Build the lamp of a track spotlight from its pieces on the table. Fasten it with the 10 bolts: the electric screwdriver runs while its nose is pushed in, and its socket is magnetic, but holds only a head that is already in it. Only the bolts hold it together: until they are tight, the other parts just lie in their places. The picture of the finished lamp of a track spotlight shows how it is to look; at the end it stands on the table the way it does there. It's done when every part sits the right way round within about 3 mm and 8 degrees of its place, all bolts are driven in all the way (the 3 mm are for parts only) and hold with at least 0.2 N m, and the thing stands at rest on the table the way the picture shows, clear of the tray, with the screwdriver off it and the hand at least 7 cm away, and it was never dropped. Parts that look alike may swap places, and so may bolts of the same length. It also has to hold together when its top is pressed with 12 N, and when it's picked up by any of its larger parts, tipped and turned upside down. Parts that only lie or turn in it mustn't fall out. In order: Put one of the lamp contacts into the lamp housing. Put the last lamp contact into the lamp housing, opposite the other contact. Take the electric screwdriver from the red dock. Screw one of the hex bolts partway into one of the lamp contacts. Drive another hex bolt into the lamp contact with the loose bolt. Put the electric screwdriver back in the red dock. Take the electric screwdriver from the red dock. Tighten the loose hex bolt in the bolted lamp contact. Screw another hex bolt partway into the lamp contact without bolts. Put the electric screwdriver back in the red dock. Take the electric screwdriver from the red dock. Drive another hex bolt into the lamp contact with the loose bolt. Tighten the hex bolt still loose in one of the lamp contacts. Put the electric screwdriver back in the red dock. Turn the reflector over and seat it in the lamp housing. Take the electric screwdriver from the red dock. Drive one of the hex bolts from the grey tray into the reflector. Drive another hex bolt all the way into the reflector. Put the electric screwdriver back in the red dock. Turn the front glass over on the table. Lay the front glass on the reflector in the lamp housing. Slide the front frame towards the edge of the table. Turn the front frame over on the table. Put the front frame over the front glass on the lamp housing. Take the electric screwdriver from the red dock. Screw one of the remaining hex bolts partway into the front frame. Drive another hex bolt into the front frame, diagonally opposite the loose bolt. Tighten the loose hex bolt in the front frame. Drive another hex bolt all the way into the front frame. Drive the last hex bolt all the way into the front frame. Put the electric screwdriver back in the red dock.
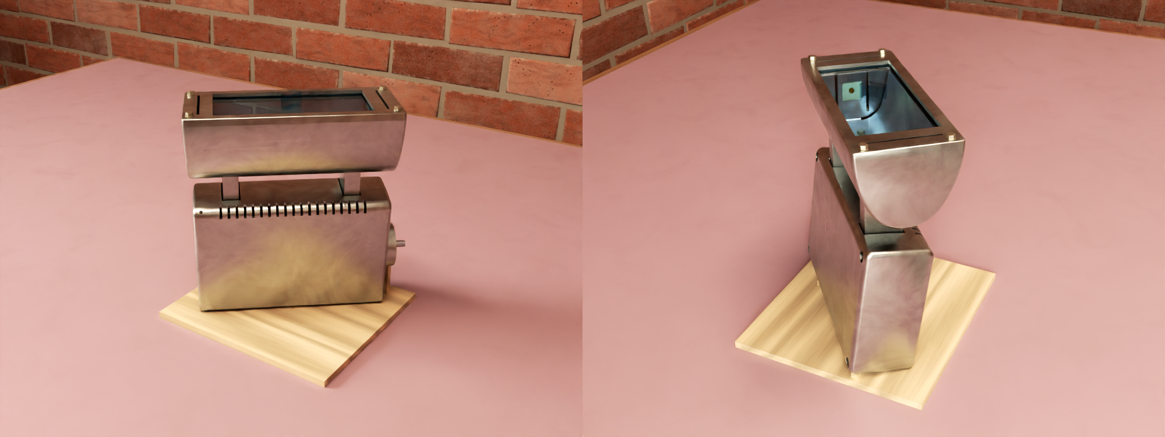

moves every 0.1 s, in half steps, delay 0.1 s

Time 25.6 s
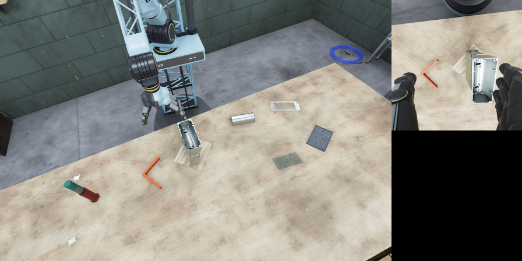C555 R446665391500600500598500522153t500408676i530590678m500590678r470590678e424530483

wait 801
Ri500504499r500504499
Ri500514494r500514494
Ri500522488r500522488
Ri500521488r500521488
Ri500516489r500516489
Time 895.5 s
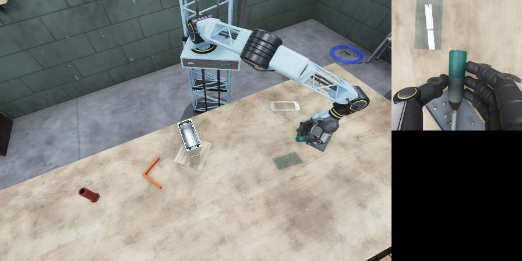C555 R627723384465593490471499596026t500474675i530523678m500523678r470523678e551606414

R520498495499484499500
R511498503499492501500
hold
R501498501
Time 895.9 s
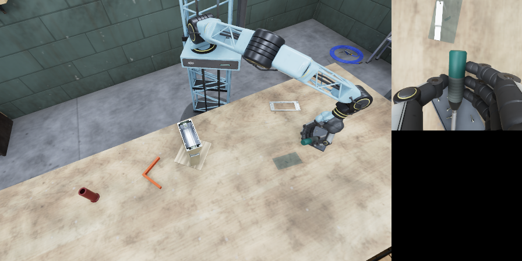C555 R631723383466593486461499592026t500474675i530523678m500523678r470523678e553607415

hold
hold
hold
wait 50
R501498499500498500500
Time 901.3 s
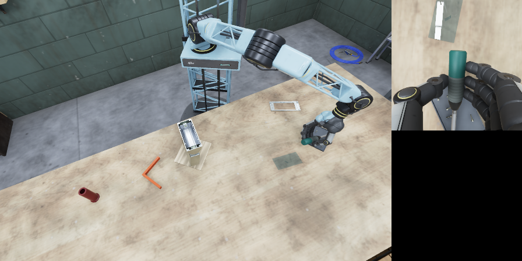C555 R631723383466593486461500592026t500474675i530523678m500523678r470523678e553607415

R507494490499490501500
R513492482497482506500
R518492481497480506500e517510506
R518494484497482503500
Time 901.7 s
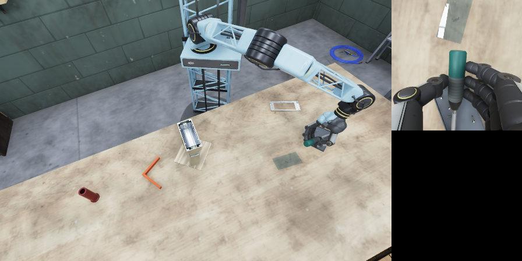C555 R633722380465592481451499587026t500474675i530523678m500523678r470523678e556608416

R513496485497484503500
R512496489499488501500
R510500493500492500500
R507500493499494499500
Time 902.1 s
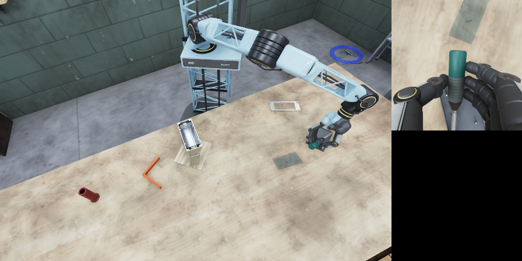C555 R636722377466591478443499582026t500474675i530523678m500523678r470523678e557609416

R506500497
R504500499500498500500
hold
hold
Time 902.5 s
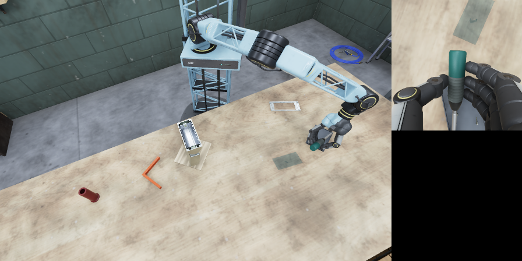C555 R636723376467592477441499581026t500474675i530523678m500523678r470523678e557609416

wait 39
Ri500487495
hold
hold
hold
hold
hold
hold
R501496504
R500496503
R497492500
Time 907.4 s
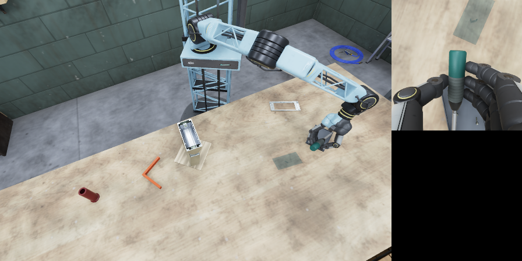C555 R636722376467592477441500581026t500474675i530523678m500523678r470523678e557609416

R492490497
R485484495
R476482495
R472482493500502500500
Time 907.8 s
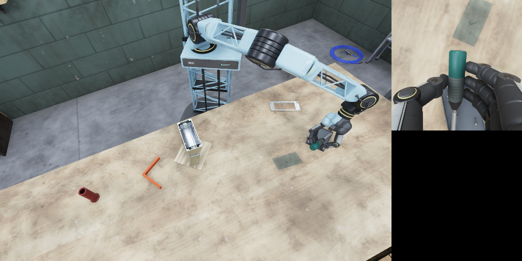C555 R634720375467592477441500581026t500474675i530523678m500523678r470523678e555606416

R471482489
R475486491
R481490491
R490496495
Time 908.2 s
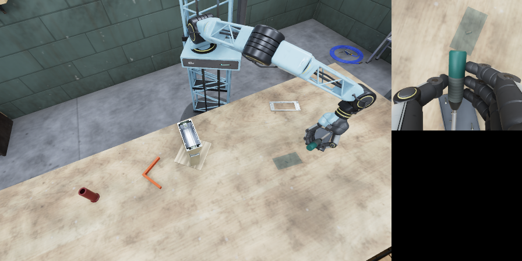C555 R629717373467592477442500582026t500474675i530523678m500523678r470523678e550603415

hold
hold
hold
hold
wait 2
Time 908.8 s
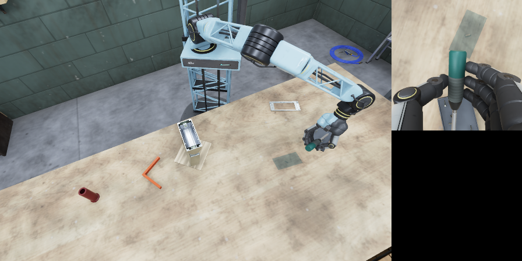C555 R628717373467591477442500582026t500474675i530523678m500523678r470523678e550603414

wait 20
Rt500522491
Ri500488496
hold
hold
hold
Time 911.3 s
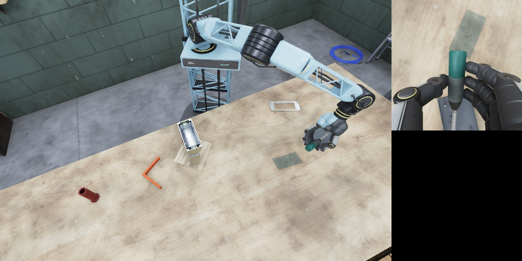C555 R628717373467591477442500582026t500474675i530523678m500523678r470523678e550603414

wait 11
R499496501
hold
hold
R500498500
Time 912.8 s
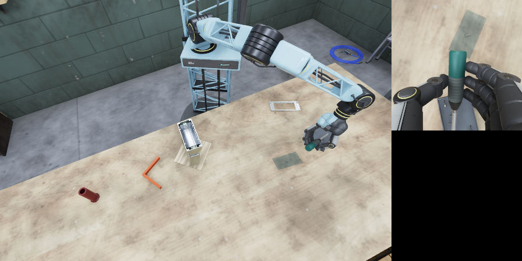C555 R628717373467591477442500582026t500474675i530523678m500523678r470523678e550602414

hold
hold
hold
hold
hold
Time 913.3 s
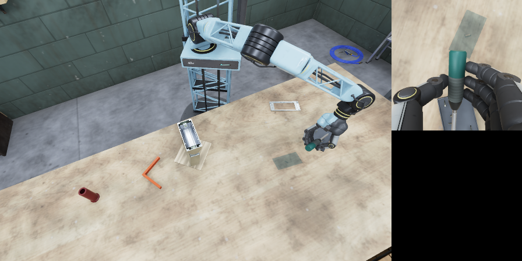C555 R628717373467591477442500582026t500474675i530523678m500523678r470523678e550602414

hold
hold
hold
hold
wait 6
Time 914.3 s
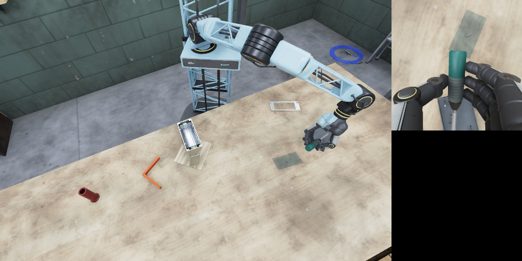C555 R628717373467591477442500582026t500474675i530523678m500523678r470523678e550602414

hold
hold
hold
hold
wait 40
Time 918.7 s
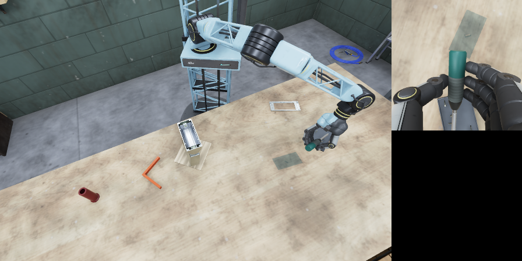C555 R628717373467591477442500582026t500474675i530523678m500523678r470523678e550602414

hold
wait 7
R493492498
R487486495499502501500e490496498
R479474492498502504500
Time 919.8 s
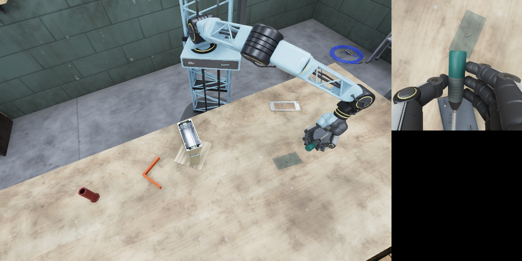C555 R627716373467591477442500582026t500474675i530523678m500523678r470523678e549602414

R473466489498502507500
R462454486497504508500
R451448483497506511500
R441438478497506511500e473462500
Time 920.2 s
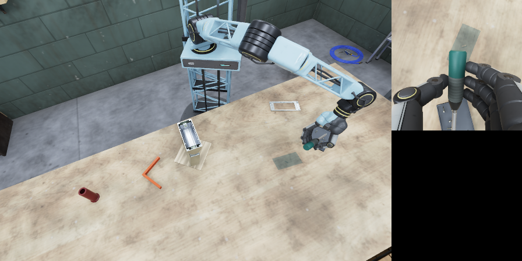C555 R620709370461589476444499583026t500474675i530523678m500523678r470523678e546596415

R434434479497506514500
R430430478495506515500
R431432479495508515500
R430432478495508515500
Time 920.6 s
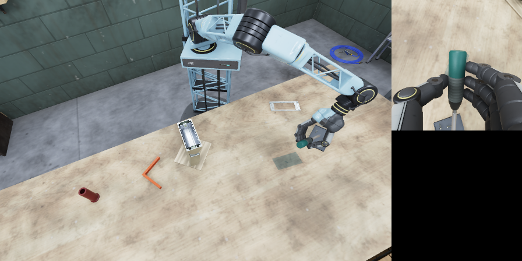C555 R606695365451584475448496585026t500474675i530523678m500523678r470523678e539586417

R427434478495508518500e474464508
R426434482495508518500
R424436483495508518500
R421436483495508518500
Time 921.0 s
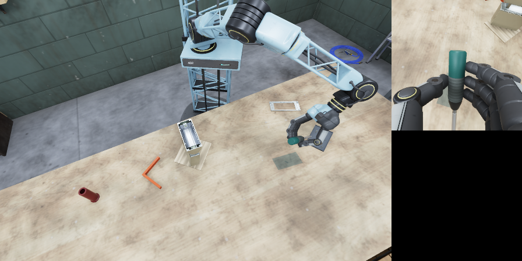C555 R589680361440576475454494589026t500474675i530523678m500523678r470523678e533577419

R421440486495508518500e473468512
R421444489494508520500
R418444489494508520500
R417446493494508520500
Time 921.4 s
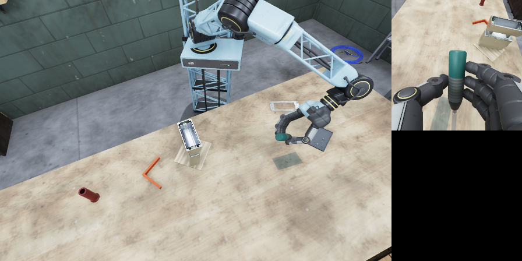C555 R572668358429566475460492591026t500474675i530523678m500523678r470523678e527569422

R415448494494510520500
R414452496494510520500e492460529
R414454498494508520500
R412454503492508521500e495462530
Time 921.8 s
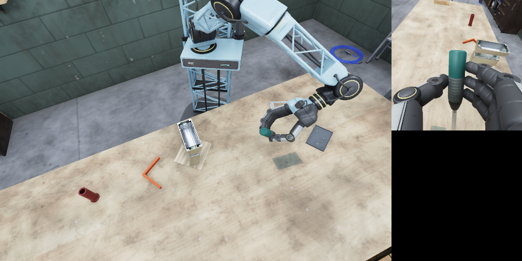C555 R553657356419555477467491594026t500474675i530523678m500523678r470523678e523561427

R408458504494510522500e502462531
R408462507494510522500
R408466509494510522500
R403472511494510522500e499476523
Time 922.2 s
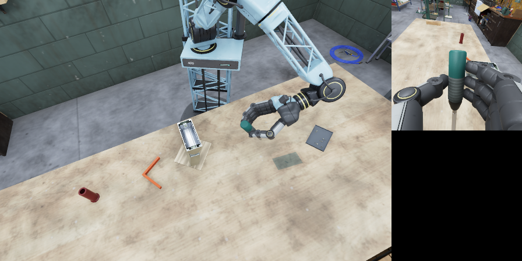C555 R533648357411540480475491596025t500474675i530523678m500523677r470523678e521553433

R403474514492510521500
R407474518491510522500
R404480521492510524500e500488514
R404488524492512524500e512490513
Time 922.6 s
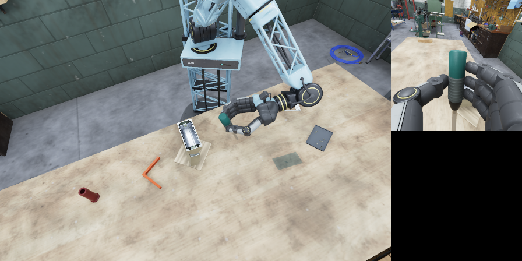C555 R511642361404524485483494598025t500475675i530523678m500523677r470523678e521549437

R408492528492510524500
R411500528494510522500e507504499
R413506527495510521500e517510498
R431510526494508520500
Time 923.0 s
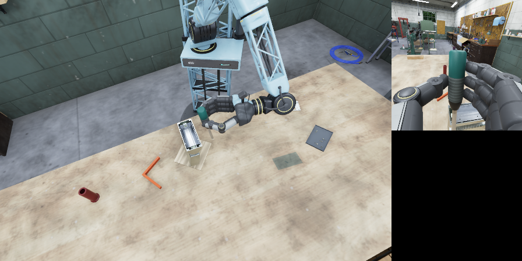C555 R491641367401506492491497600025t500475675i530523678m500523677r470523678e523549438

R443512523495508515500
R453516517497506511500e510516488
R466514513497504508500e527514494
R487510509
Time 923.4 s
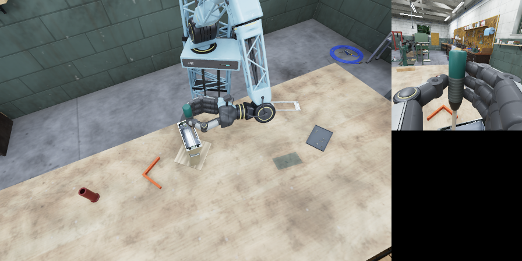C555 R479644371400495496496500600025t500475675i530523678m500523677r470523678e525552435

R496508504
R497506500500500500500
hold
hold
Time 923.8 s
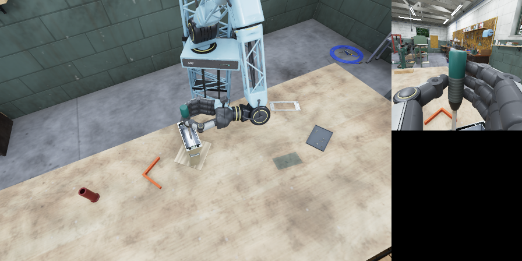C555 R478646372400494497497500600025t500475675i530523678m500523677r470523678e526553435

hold
hold
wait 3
Rm500487496
hold
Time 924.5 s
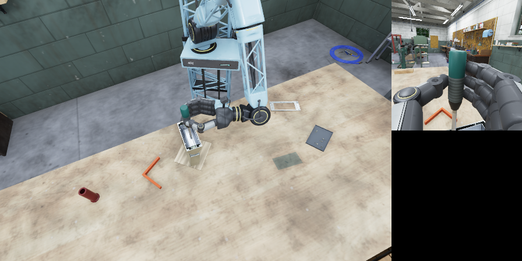C555 R478646372400494497497500600025t500475675i530523678m500523677r470523678e526553435

hold
hold
hold
hold
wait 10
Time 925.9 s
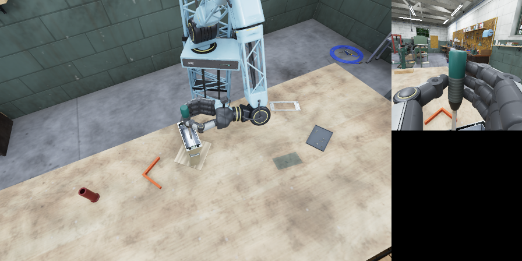C555 R478646372400494497497500600025t500475675i530523678m500523678r470523678e526553435

hold
hold
hold
hold
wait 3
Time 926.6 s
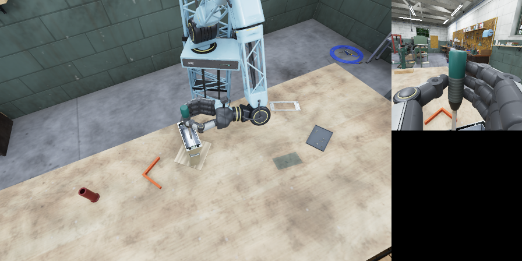C555 R478646372400494497497500600025t500475675i530523678m500523678r470523678e526553435

hold
hold
hold
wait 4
R499502501t500521492
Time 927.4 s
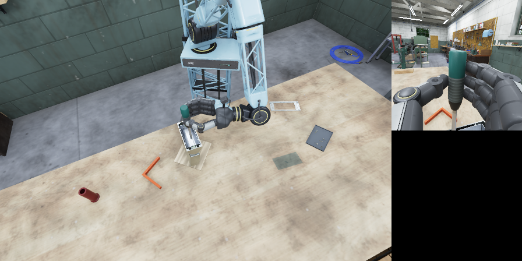C555 R478646372400494497497500600025t500475675i530523678m500523677r470523678e526553435

R499508501
R499518501
R500526500500500503500i500489497
R500534500
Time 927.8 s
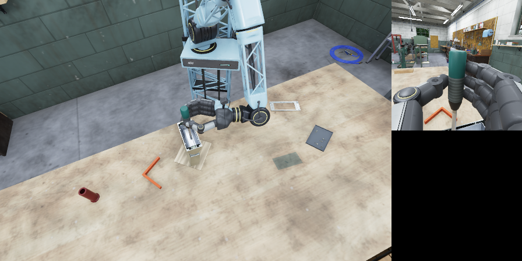C555 R478648372400494497497500600025t500475675i530523678m500523677r470523678e527556432

R499538501500500500500
R499534501i500488496
R500526503
R501516501
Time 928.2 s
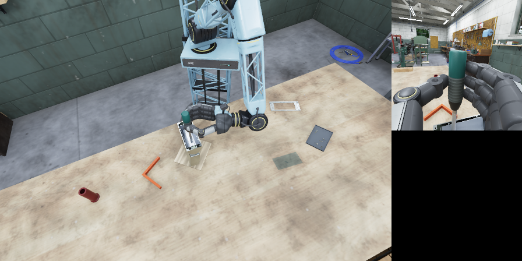C555 R477656372400493497497500600025t500475675i530523678m500523678r470523678e529561429

R501508501
hold
hold
hold
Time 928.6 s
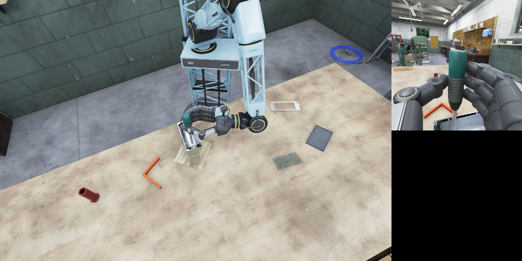C555 R478658372400493497497500600025t500475675i530523678m500523678r470523678e529562428

hold
hold
hold
hold
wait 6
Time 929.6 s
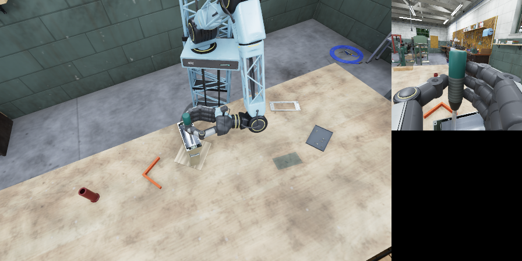C555 R478658372400493497497500600025t500475675i530523678m500523678r470523678e529562428

hold
hold
hold
hold
hold
Rm500487495
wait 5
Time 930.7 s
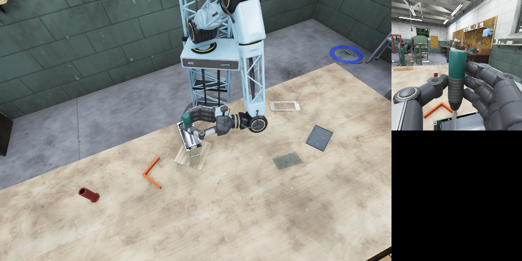C555 R478658372400493497497500600025t500475675i530523678m500523677r470523678e529562428

hold
hold
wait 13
R499500501
R499502501
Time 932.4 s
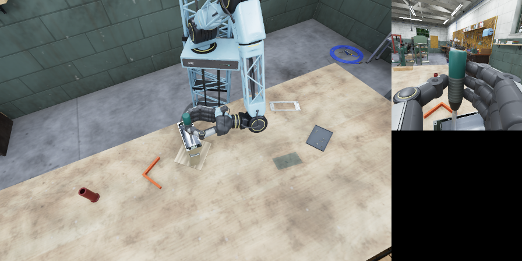C555 R478658372400493497497500600025t500475675i530523678m500523677r470523678e529562428

hold
R499502499
R499502499
R500502500
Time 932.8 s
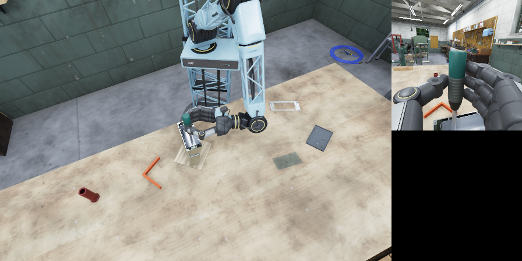C555 R477659372400493497497500600025t500475675i530523678m500523677r470523678e529562428

R499502501
R499504501
R497504500
R500504500
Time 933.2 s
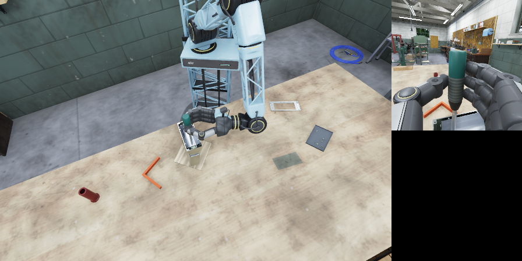C555 R477660372400493497497500600025t500475675i530523678m500523677r470523678e529563427

R500504500
hold
R499502501
R499502501
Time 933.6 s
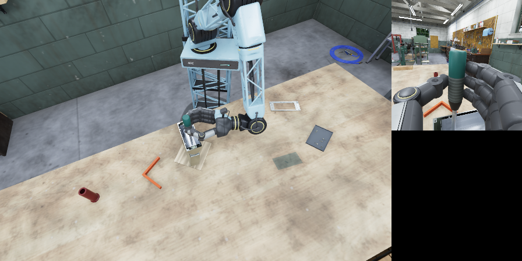C555 R477661372400493497497500600025t500475675i530523678m500523677r470523678e529564427

hold
hold
hold
hold
hold
hold
hold
hold
hold
hold
hold
hold
hold
hold
hold
hold
Rm500488496
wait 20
R500502500
R500504500
R500506500
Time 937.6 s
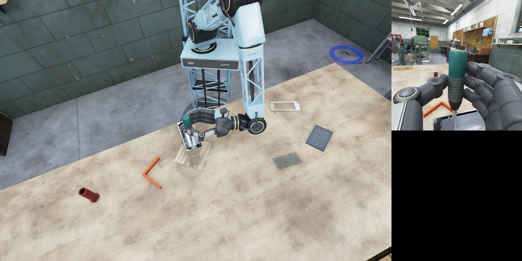C555 R477661372400493497497500600025t500475675i530523678m500523677r470523678e529564426

hold
hold
R500504500
hold
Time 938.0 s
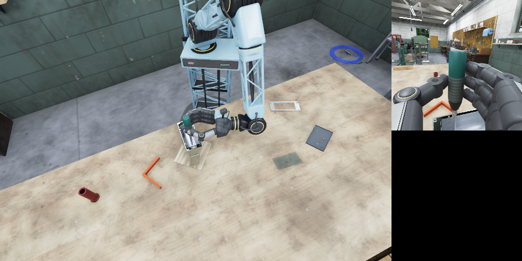C555 R477661372400493497497500600025t500475675i530523678m500523677r470523678e529564426

hold
hold
R500504500
hold
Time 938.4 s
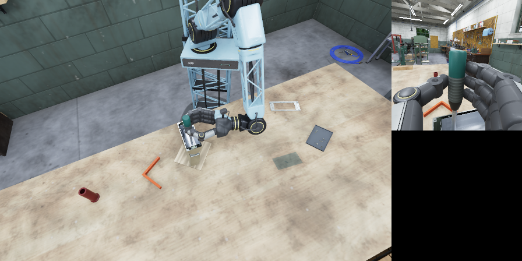C555 R477661372400493497497500600025t500475675i530523678m500523677r470523678e529564426

hold
hold
R499504501
hold
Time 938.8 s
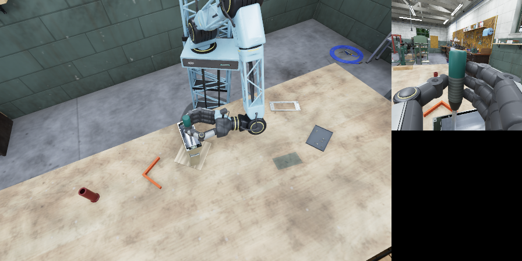C555 R477661372400493497497500600025t500475675i530523678m500523677r470523678e529564426

R500504500
hold
hold
R500504500
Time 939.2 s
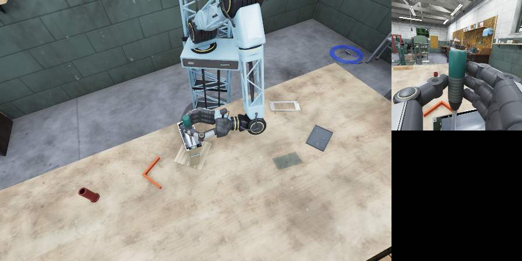C555 R477661372400493497497500600025t500475675i530523678m500523677r470523678e529564426

hold
hold
R500504500
hold
